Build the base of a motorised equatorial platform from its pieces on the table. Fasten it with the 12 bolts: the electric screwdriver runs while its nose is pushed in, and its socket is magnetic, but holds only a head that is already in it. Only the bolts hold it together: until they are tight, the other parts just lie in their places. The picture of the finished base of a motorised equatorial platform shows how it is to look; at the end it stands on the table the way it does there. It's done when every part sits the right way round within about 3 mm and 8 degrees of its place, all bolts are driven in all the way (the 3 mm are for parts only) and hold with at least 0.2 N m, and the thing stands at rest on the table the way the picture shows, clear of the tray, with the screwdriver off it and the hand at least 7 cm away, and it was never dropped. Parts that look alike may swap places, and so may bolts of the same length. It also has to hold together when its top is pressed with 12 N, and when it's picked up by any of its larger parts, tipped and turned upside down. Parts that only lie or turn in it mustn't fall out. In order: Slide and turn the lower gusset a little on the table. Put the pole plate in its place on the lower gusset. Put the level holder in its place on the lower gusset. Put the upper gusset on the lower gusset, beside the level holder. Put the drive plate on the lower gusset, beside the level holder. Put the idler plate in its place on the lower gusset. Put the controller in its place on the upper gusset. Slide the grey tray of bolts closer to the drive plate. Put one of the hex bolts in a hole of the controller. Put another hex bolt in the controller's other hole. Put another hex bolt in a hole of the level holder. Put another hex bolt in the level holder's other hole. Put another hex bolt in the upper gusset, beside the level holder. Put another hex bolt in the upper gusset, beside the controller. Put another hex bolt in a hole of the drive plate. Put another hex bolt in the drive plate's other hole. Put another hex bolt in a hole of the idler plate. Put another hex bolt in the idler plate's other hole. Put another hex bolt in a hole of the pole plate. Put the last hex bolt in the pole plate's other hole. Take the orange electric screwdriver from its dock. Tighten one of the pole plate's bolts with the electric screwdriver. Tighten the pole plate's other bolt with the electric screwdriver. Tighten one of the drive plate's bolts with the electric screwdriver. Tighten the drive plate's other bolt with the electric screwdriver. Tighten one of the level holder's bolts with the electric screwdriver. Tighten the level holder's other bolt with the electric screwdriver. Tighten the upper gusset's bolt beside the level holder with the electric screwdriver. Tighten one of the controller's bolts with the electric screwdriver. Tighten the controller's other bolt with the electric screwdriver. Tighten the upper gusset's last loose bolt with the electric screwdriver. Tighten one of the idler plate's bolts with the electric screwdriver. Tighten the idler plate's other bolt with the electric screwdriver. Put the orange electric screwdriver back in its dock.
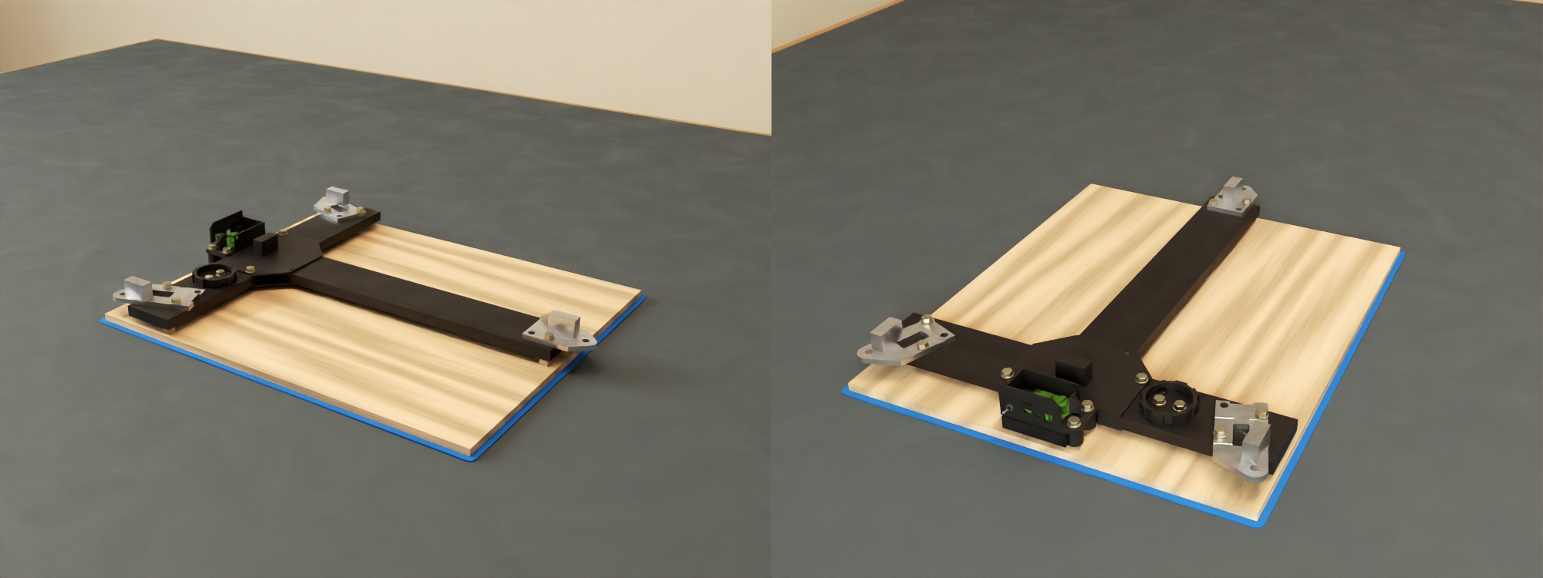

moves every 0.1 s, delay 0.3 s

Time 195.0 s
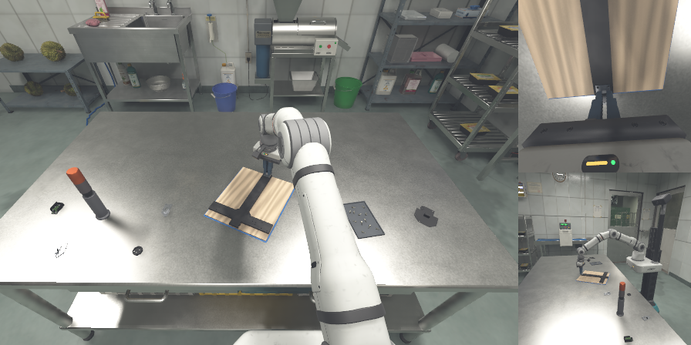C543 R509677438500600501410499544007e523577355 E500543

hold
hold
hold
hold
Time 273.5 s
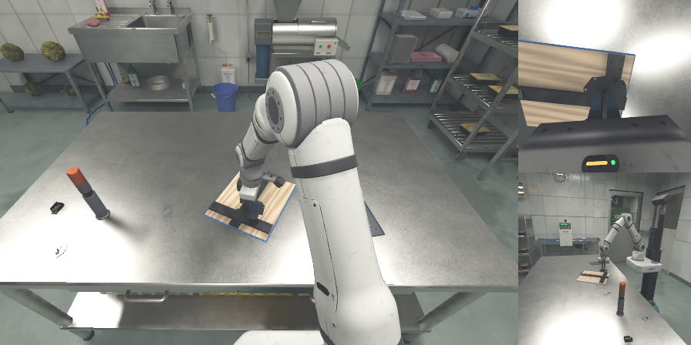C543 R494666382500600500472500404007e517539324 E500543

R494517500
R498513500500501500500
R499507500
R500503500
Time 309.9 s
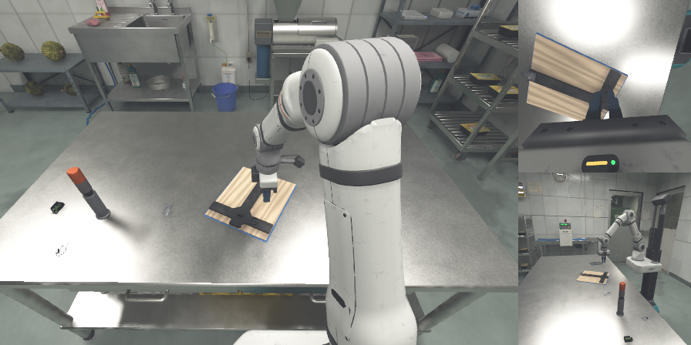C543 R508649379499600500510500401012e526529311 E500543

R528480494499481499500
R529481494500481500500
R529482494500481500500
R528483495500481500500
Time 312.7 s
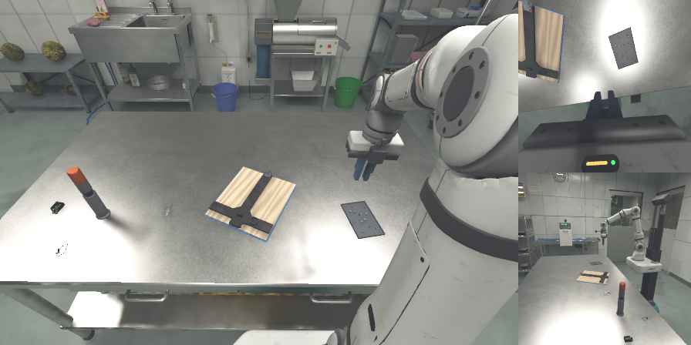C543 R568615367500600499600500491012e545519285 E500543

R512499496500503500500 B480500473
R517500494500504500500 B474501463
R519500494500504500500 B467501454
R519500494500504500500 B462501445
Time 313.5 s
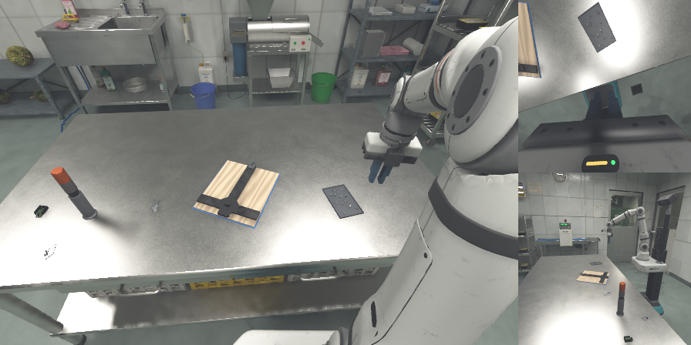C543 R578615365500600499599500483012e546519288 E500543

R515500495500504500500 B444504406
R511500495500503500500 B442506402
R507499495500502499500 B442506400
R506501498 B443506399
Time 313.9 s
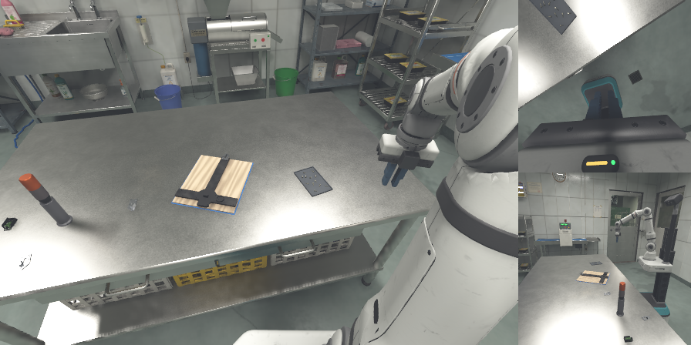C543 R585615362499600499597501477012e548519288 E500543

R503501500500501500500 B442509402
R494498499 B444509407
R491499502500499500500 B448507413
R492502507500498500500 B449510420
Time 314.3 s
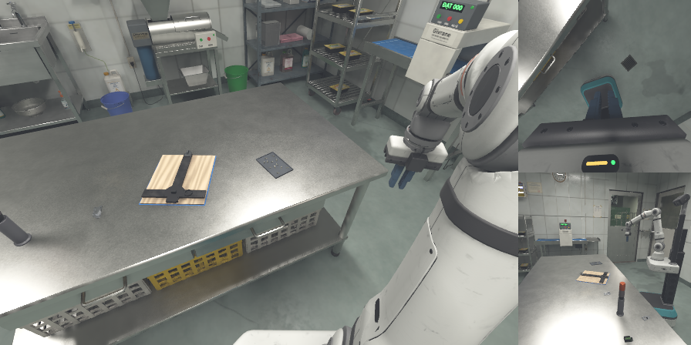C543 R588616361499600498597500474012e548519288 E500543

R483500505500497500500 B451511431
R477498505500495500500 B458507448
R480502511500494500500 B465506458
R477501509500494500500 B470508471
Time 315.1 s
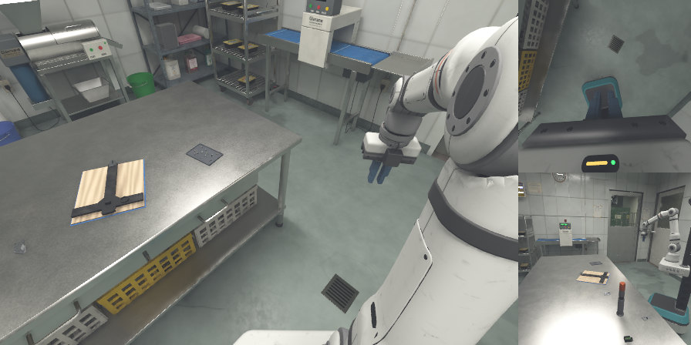C543 R575615366500600499599500484012e547518287 E500543

R487499503500497500500 B499508504
R491501505500498500500 B499508510
R489500502500497500500 B500508519
R487499501500496501500 B500508529
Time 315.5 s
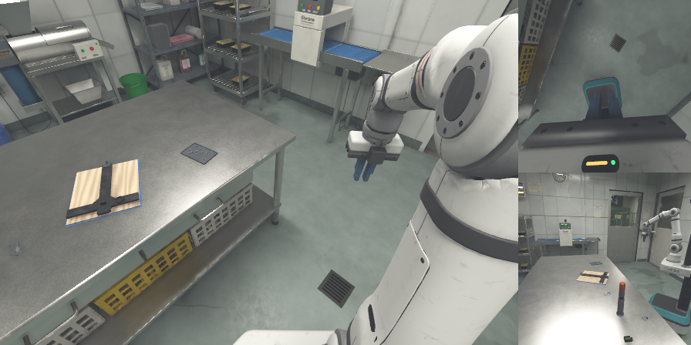C543 R567615367500600499599500490012e545518285 E500543

R484500504500496501500 B500508536
R484500504500497500500 B500508546
R483499502500496500500 B501508554
R483500502500496500500 B501509560
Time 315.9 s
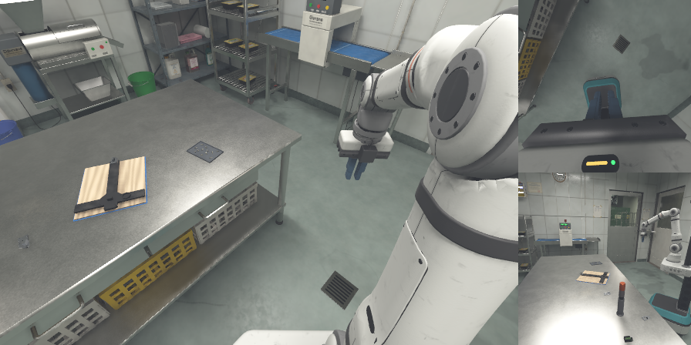C543 R562615368500600499600500495012e544518285 E500543

R484500502500497500500 B501509569
R485500501500497500500 B501510576
R484500502500496500500 B501510582
R485500501500497500500 B501511589
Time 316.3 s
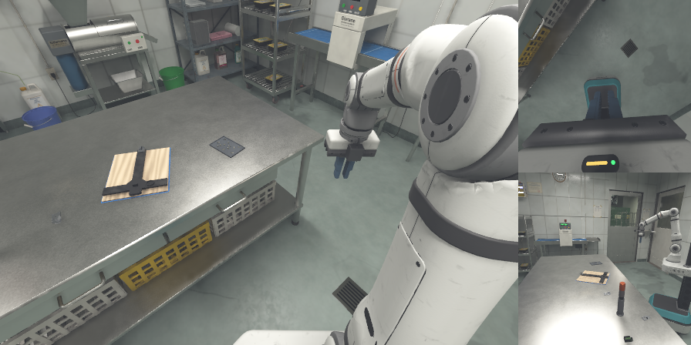C543 R553615370500600499600500501012e541518286 E500543

R487500500500497500500 B501512593
R489501501 B501513594
R492500500500498501500 B500513600
R490499499501498501500 B502515604
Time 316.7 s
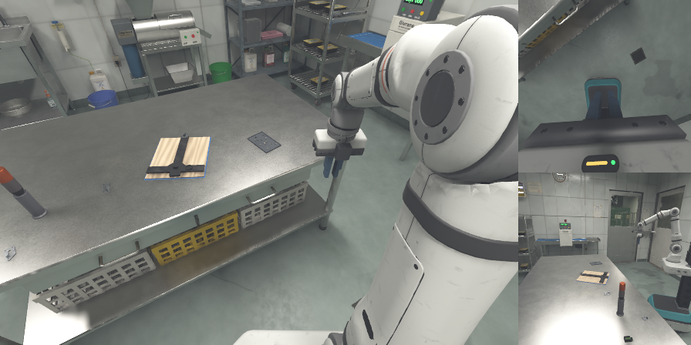C543 R548615370500600499600500505012e541518286 E500543

R489501502500498500500 B501516605
R493500500 B499515608
R496498498 B500519607
R494500500 B502522603
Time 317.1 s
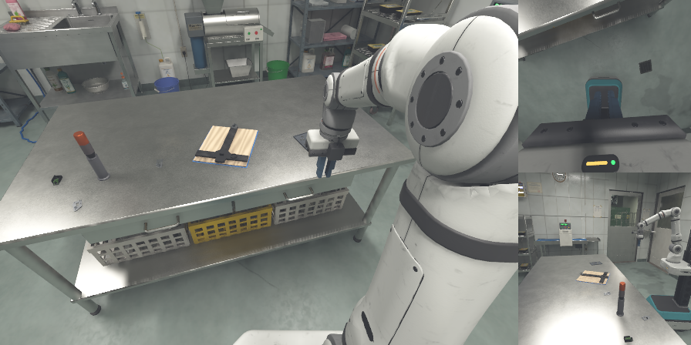C543 R543615370500600499600500508012e541518285 E500543

R496502502 B498519600
B497520604
B501526595
R496504506500502499500 B499524589
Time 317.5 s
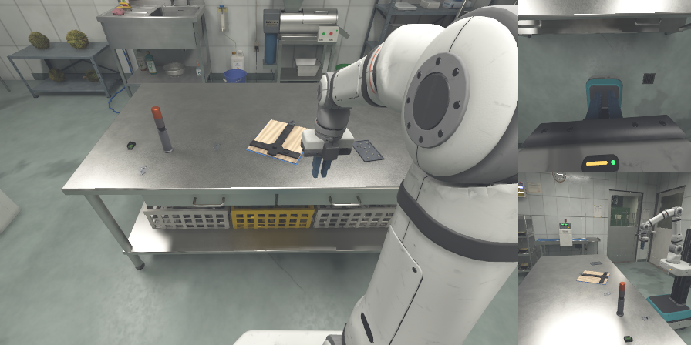C543 R541616370500600498600500509012e539518285 E501543

R511500498 B496522591
R508497495501501501500 B499527588
R494502503 B500528594
R494500500 B501526598
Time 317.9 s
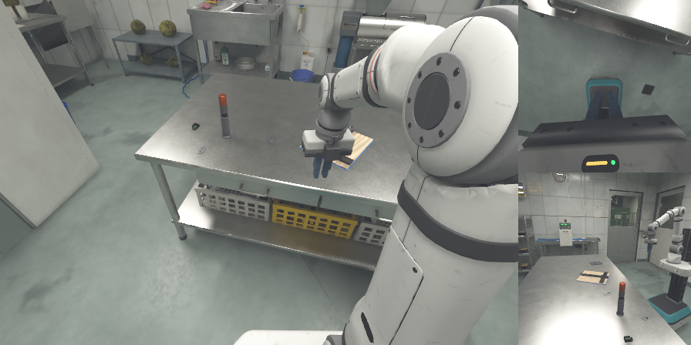C543 R542615370500600499600500507012e539518286 E500543

R498497496 B506530591
R500502503499501499500 B508531573
R517503502499504500500 B504525557
R530497493501505501500 B504527556
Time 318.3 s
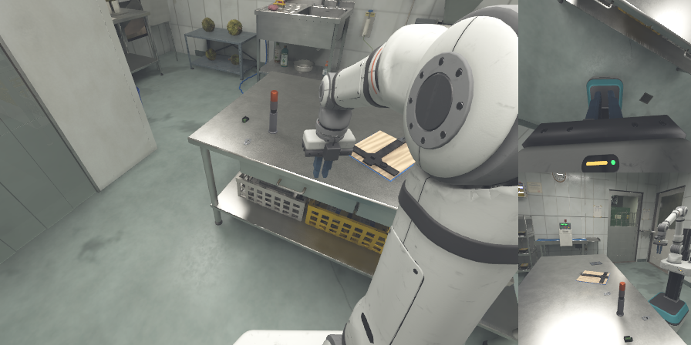C543 R541615371499600500600501507012e539519286 E500543

R515500499500504500500 B505530548
R508502502499503499500 B502528545
R513498495501502500500 B503529542
R508500498501502500500 B503531532
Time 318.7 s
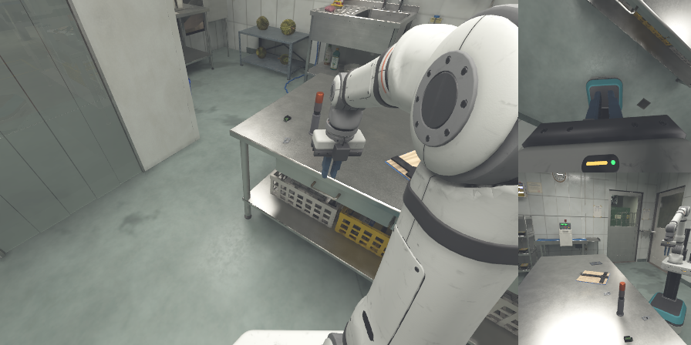C543 R548615369500600499600500502012e541518285 E500543

R507502501499503500500 B501530528
R512499497500503500500 B501530524
R510499498500503500500 B502531515
R509501499500503500500
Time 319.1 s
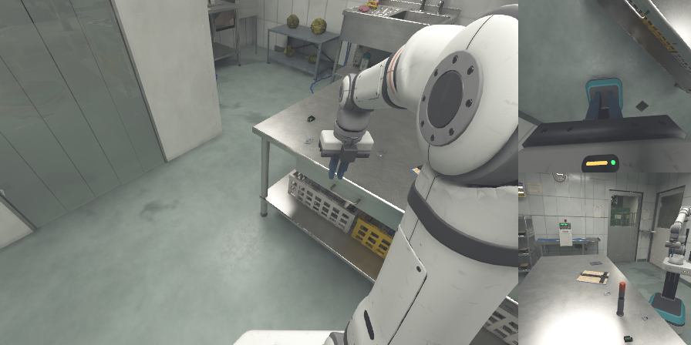C543 R552616369500600499600500498012e542518284 E500543

R514500497500503500500 B504531499
R516499496500503500500 B509531491
R516501498500504500500 B514531475
R522501497500505500500 B519530461
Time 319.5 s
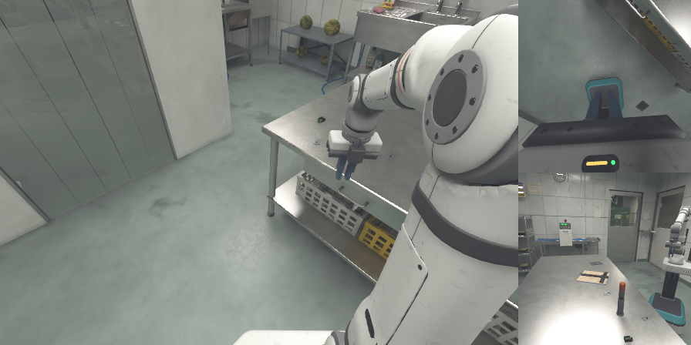C543 R557615368499600499600501493012e542518285 E500543

R525500494500506500500 B525529448
R525500495500506499500 B529528435
R524501495499506499500 B533526424
R522500493500505500500 B537524415
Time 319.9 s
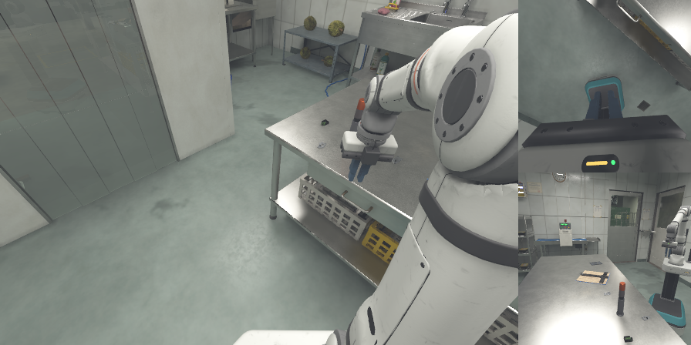C543 R565615366499600499599501486012e543518283 E500543

R520500494500505500500 B542522408
R519500495500504500500 B546520400
R516500495500503500500 B548518396
R513499495500503499500 B551515391
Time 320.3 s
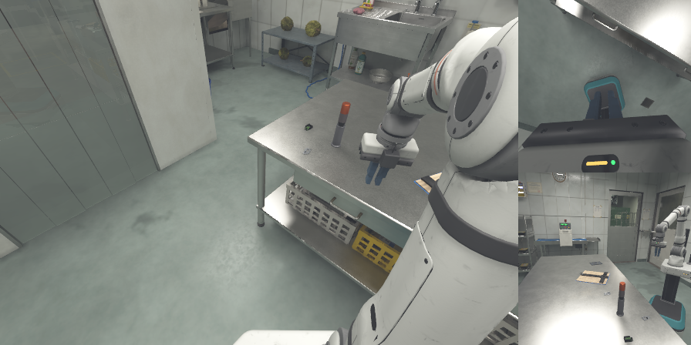C543 R575615364499600499598501478012e545518282 E500543

R513500496500503499500 B554511388
R514501498500502500500 B555509385
R511500496500502500500 B555506381
R510499496 B556502384
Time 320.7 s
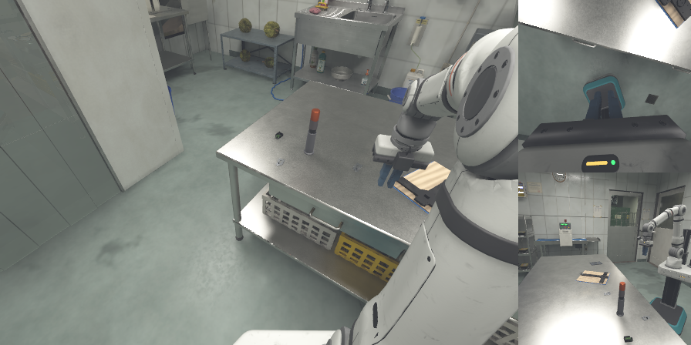C543 R582615361500600499596500473012e547518281 E500543

R508501499 B556499386
R505500500 B555497387
R503499499500499500500 B554494393
R502501503500498500500 B552492403
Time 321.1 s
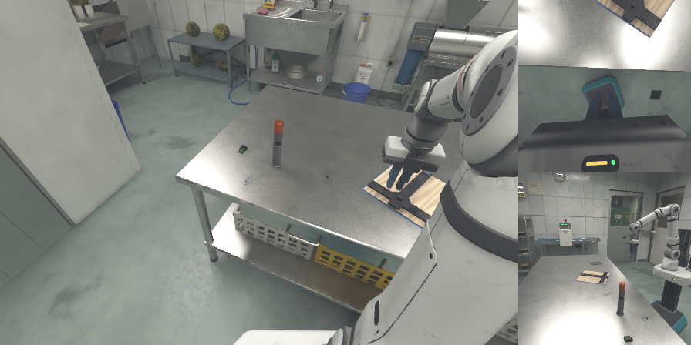C543 R587615360499600499596500471012e548519281 E500543

R495501505500497500500 B546492413
R489498503500496500500 B541490426
R486500508500494500500 B538486449
R482503513500492500500 B531487465
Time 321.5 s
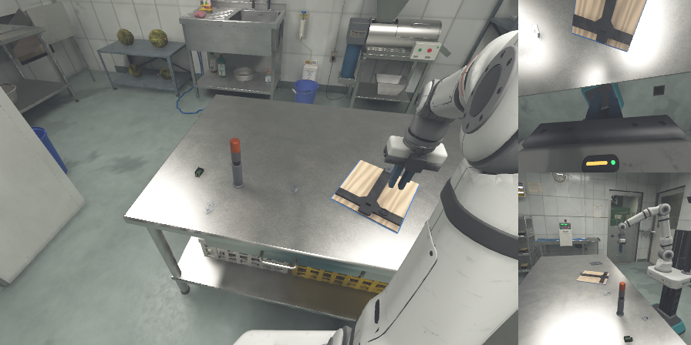C543 R587615361500600499596500473012e549519284 E500543

R474498508500493500500 B526486477
R476498508500493500500 B521484491
R483501509500494500500 B514484495
R485500504500496500500 B508484501
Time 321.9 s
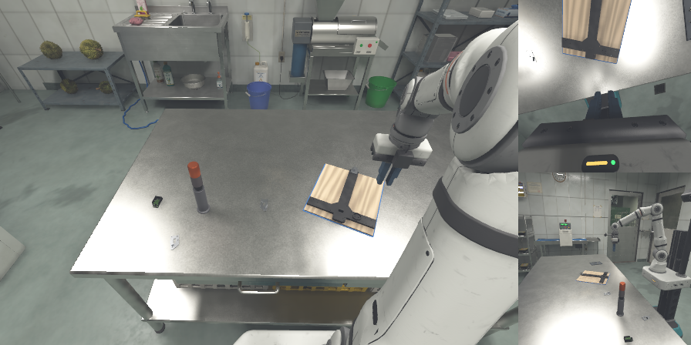C543 R580615364500600499598500482012e548519284 E500543

R489499501501497500500 B504483504
R493500502
R496500501500499501500
R498499499
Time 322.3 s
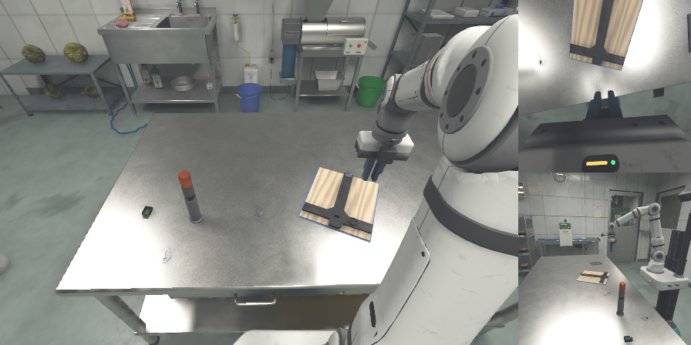C543 R573615367500600499599500490012e546519286 E500543

hold
hold
hold
hold
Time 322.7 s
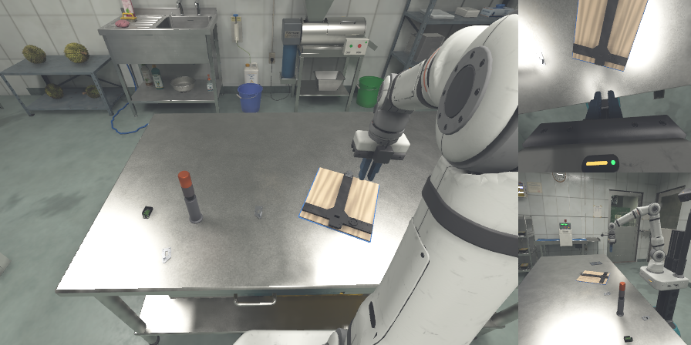C543 R571615368499600499600500491012e546519286 E500543

hold
hold
B500500500
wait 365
R497501501
R490504503500501500500
R480510506500503500516
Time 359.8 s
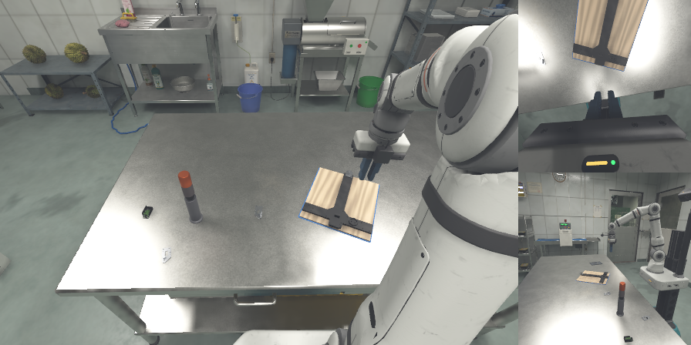C543 R571615368499600499600501491012e546519286 E500543

R470516509500505500500
R463520512500506500500
R459522514500506500500
R459524513500506500500
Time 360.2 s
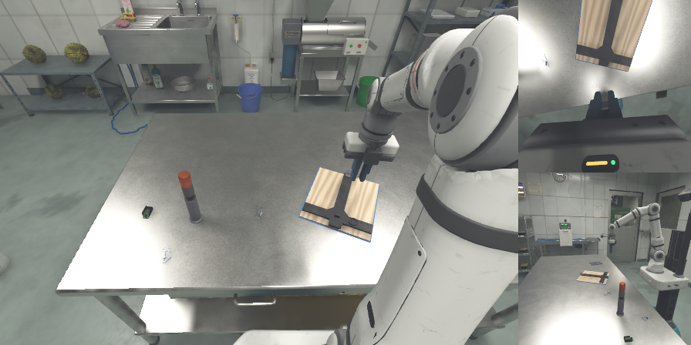C543 R565618370499600499599500488013e545519288 E500543

R460525513501506501500
R460525512501506501500
R461527511500506500500
R462529511500505500500
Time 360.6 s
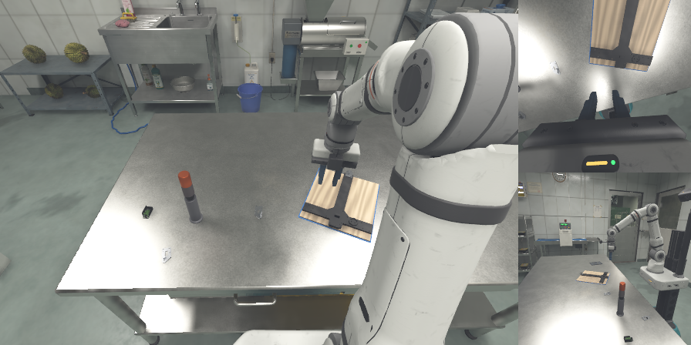C543 R545630376500600499598500478028e541522297 E500543

R463530511501505501500
R463530511501505501500
R464531511500506500500
R464532512500505500500
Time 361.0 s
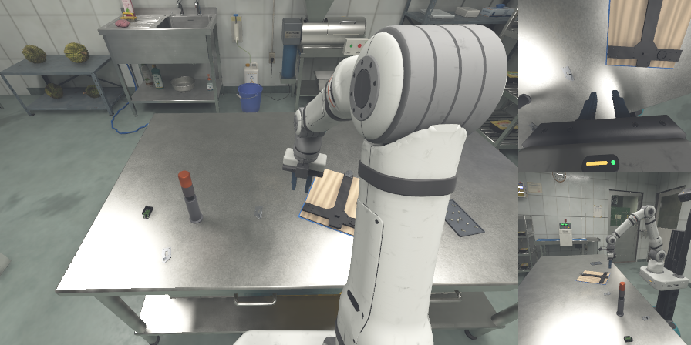C543 R530641380500600499596499471028e536525305 E500543

R465533512501505501500
R467532511501505501500
R470532509500504501500
R478530507500503500500
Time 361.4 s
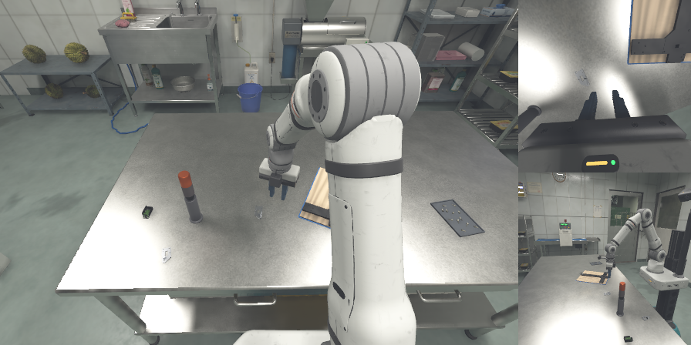C543 R514655385500600499593499463028e528532317 E500543

R488527504501502500500
R494520501
R498514500
R500507500
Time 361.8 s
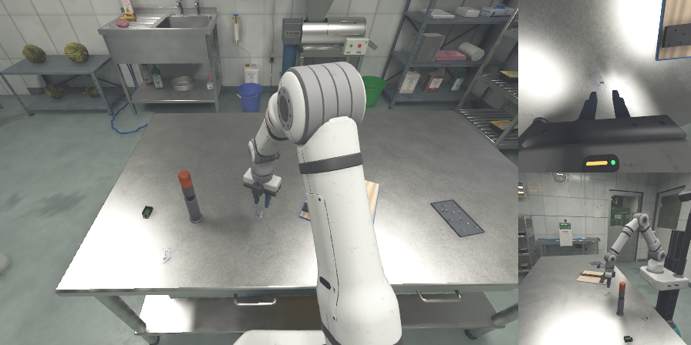C543 R503670389500600499590499457028e520542329 E500543

hold
R500500500
R500500500
hold
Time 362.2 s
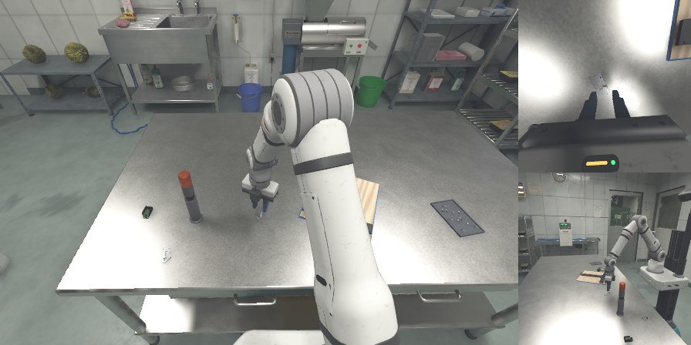C543 R502674389500600500590500457028e519544331 E500543

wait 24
R500501500
R500504500
R500507500500500500489
R500510499
R500512499500500499500
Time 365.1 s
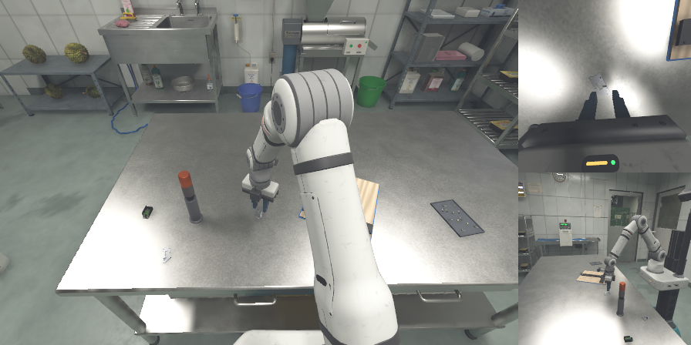C543 R502675389500600500590500457028e519545331 E500543

R500512500
R500510500
R500506500
R500503500
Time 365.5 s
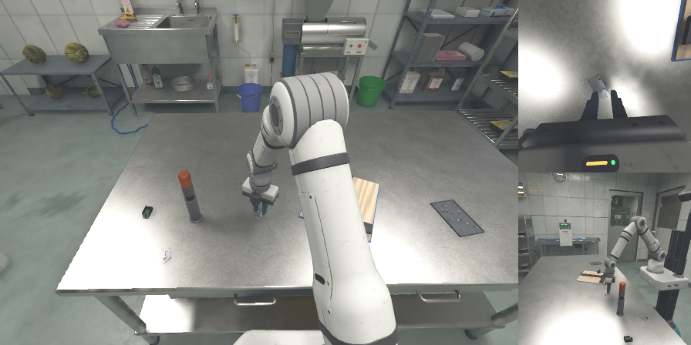C543 R502679389500600500590499457017e518547333 E500543

hold
hold
R500500500500500500483
hold
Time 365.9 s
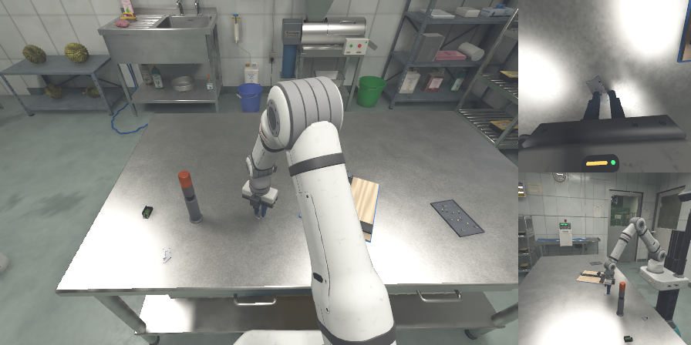C543 R502682389501600499590499457017e517549335 E500543

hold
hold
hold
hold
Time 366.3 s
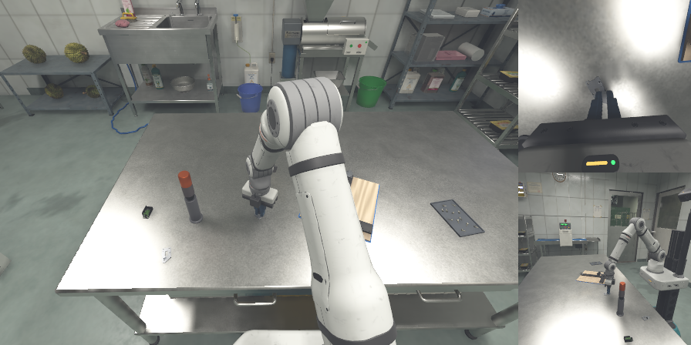C543 R502682389501600499590499457008e517549335 E500543

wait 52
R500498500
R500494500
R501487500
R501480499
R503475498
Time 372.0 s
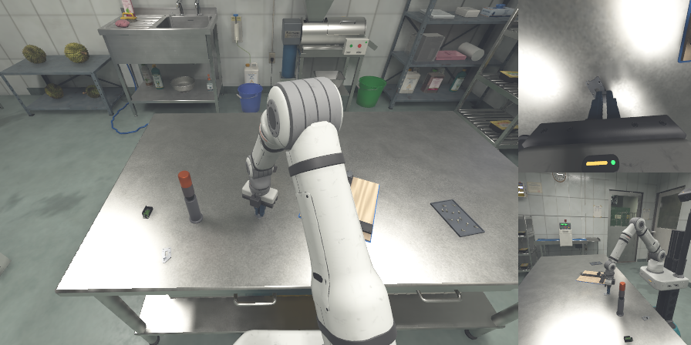C543 R502682389501600499590499457007e517549335 E500543

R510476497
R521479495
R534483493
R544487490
